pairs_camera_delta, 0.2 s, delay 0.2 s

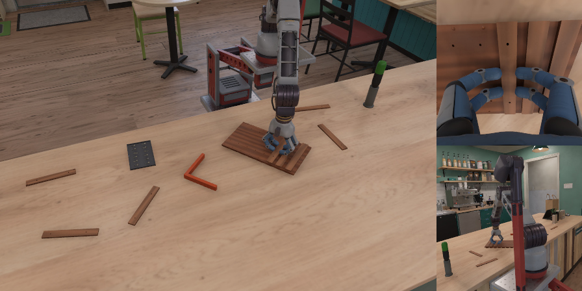R 238 17 1370, 1 76 65, 84 35 -41, 19, tips 18 -18 129, 18 17 129, -18 17 129, -18 -18 130. Base. Camera 928, 0 -75 -66

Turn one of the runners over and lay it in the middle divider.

position x=-2 y=+2 z=-1 rotation rx=+0.1 ry=-0.1 rz=+0.0 grip=-1 thumb thumb_x=+0 thumb_y=+0 thumb_z=+0 index index_x=+0 index_y=+0 index_z=+1 middle middle_x=+0 middle_y=+0 middle_z=+1 ring ring_x=+0 ring_y=+1 ring_z=+0 | base forward=+0 left=+0 turn_left=+0.0
